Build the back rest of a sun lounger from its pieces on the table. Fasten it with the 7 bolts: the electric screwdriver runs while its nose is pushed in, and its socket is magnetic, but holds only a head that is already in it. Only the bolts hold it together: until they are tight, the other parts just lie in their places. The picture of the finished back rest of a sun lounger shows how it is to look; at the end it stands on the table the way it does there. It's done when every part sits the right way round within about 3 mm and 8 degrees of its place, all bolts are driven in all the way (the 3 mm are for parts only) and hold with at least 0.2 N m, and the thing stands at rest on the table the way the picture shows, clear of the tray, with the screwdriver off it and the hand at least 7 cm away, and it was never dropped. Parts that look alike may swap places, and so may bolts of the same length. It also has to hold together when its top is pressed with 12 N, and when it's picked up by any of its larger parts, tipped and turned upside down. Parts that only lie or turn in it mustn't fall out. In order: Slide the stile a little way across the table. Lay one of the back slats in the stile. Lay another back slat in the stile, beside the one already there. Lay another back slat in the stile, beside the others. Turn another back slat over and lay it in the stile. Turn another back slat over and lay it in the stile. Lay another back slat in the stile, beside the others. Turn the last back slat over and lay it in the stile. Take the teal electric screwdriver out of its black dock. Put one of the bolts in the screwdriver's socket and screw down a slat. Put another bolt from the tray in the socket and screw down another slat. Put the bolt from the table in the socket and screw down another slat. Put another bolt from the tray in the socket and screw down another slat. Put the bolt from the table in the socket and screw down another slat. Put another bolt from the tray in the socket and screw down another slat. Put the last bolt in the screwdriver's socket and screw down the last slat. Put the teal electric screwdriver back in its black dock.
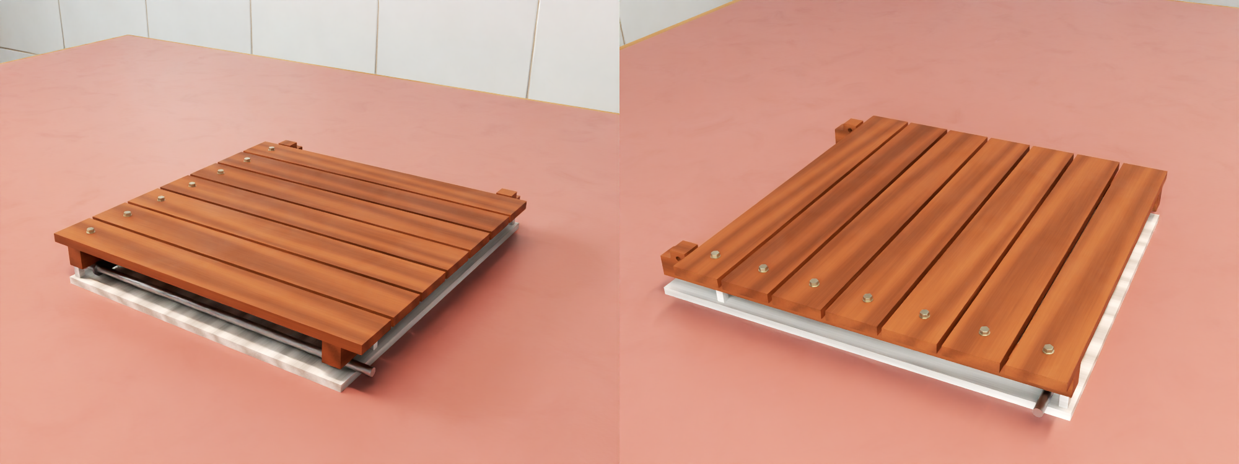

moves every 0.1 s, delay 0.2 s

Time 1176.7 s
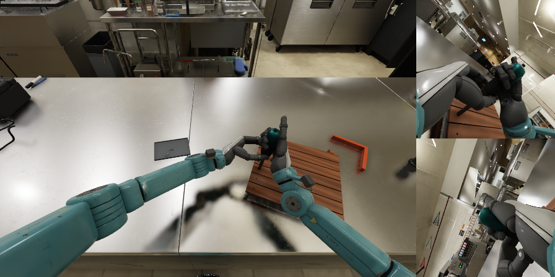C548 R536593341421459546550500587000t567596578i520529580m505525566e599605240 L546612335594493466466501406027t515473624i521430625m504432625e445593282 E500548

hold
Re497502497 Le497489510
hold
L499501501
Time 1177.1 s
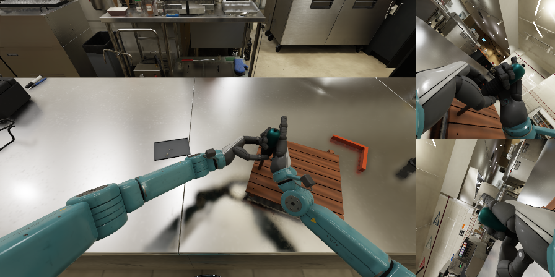C548 R536593341421459546550500587000t567596578i520529580m505525566e599605240 L546612335594493466466500406027t515473624i521430625m504432625e445593283 E500548

R500504500
hold
hold
hold
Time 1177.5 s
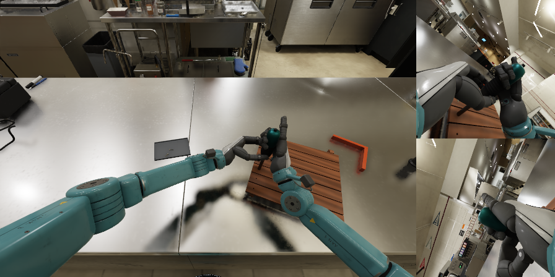C548 R536593342421459546550500587000t567596578i520529580m505525566e598605240 L546612336594493466466501406027t515473624i521430625m504432625e444591285 E500548

L499501500
R501504499
hold
hold
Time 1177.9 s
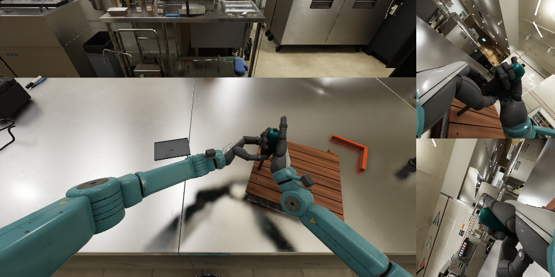C548 R536594342421459546550500587000t567596578i520529580m505525566e598605240 L546612336594493466466500406027t515473624i521430625m504432625e444591285 E500548

L499501501
hold
L499501500
hold
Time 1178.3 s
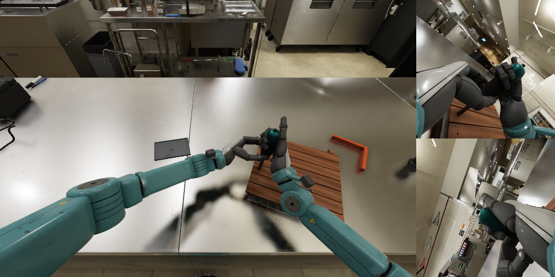C548 R536594342421459546550500587000t567596578i520529580m505526566e598605240 L546613335594493466466501406027t515473624i521430625m504432625e444591285 E500548

R500504500 L499501501
hold
L499501500
L499501500
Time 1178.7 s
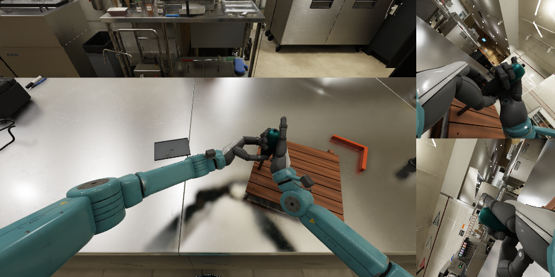C548 R536594342421459546550500587000t567596578i520529580m505525566e598605240 L546613335594493466466501406027t515473624i521430625m504432625e445591285 E500548

hold
hold
hold
hold
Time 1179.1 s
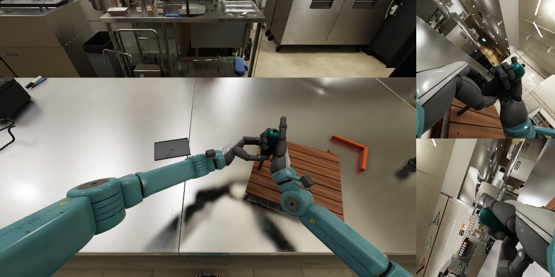C548 R536594342421460546550500587000t567596578i520529580m505525566e598605240 L546613336594493466466501406027t515473624i521430625m504432625e445591285 E500548

hold
R501502500
R501501500 L499499500
R501500499 L499498500t502473490i500520494m501510496
R501499499 L499497500t501490498i500507499m500504499
R500498499 L499496500t500501500i500499500m500499500
R500498500 L499496500t500501500i499499500m500499500
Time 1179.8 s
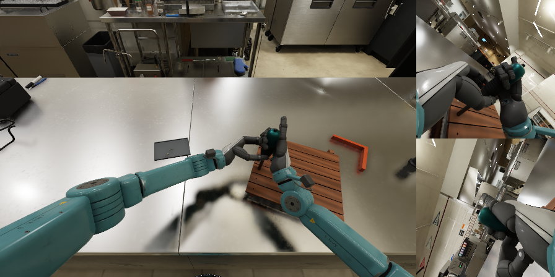C548 R536594342421459546550500587000t567596578i520529580m505525566e598605239 L546612335594493466466500406027t515473624i521430625m504432625e444591285 E500548

Lt500501500i500498500m500498500
Lt501502500i500498500m500498500
R500498499499499499500 L499499500t501506500i500495500m500495500
R500499499499497499500 L494500502t501512500i500490500m500489500
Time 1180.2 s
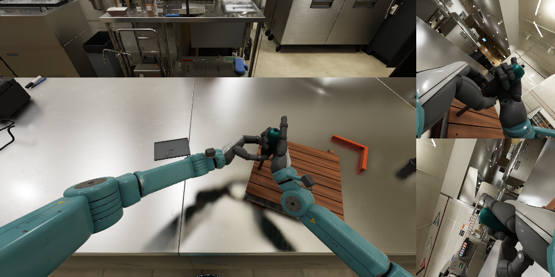C548 R536593341421459546550501587000t567596578i520529580m505525566e598605239 L546612335594493466466500406032t514476624i521428626m504430625e443590285 E500548

R500500499499496500500 L488501505t500512500i500490500m500489500
R500499499500496500500 L480503507t500508500i500495500m501494500
R499499500500496500500 L474504509t500503500
R499498500500497499500 L473503510i500501500
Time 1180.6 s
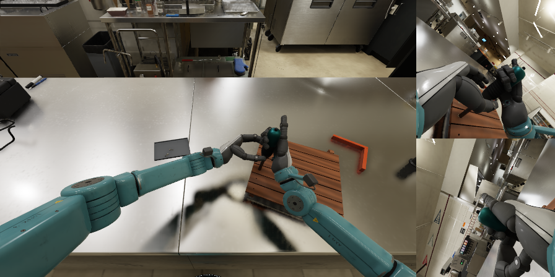C548 R536593341420460544547501588000t567596578i520529580m505525566e600604240 L544611336594493466466500406048t515484624i521420626m503421626e441590286 E500548

R499498499500497499500 L474502510
R500497499 L479501507
R500497500 L485501505
R500497501500501500500 L492500502
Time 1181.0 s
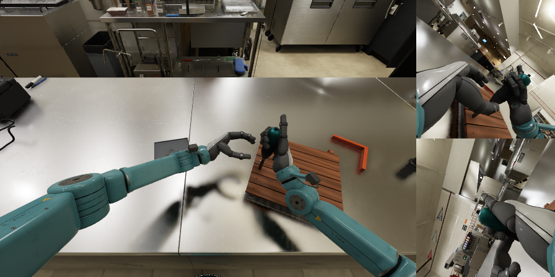C548 R536592340417459539542501591000t567596578i520529580m505525566e603602242 L532613340594493466466500406057t515489624i521417626m504418626e435589286 E500548

R500498500500503500500 L497500501
R500498500
R500497501500502499500
hold
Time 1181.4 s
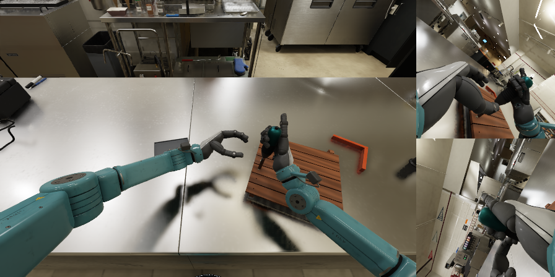C548 R536591341418459539543501590000t567596578i520529580m505525566e602602242 L528613342594493466466500406056t515489624i521418626m504418626e433588287 E500548

hold
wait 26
Li500499500
Lt500505501i499493501m500511496
Lt500514501i497485500m500530479
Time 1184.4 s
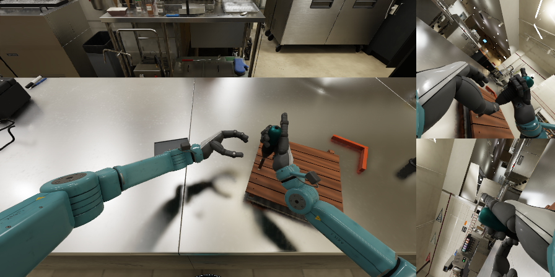C548 R536591341419459541545500589000t567596578i520529580m505525566e601603241 L528613342594493466466500406056t515489624i521418626m504418626e433588287 E500548

Lt500519499i495481498m501535460
Lt500517497i495485497m502524457
Li497492498m501509476
Lm501502492
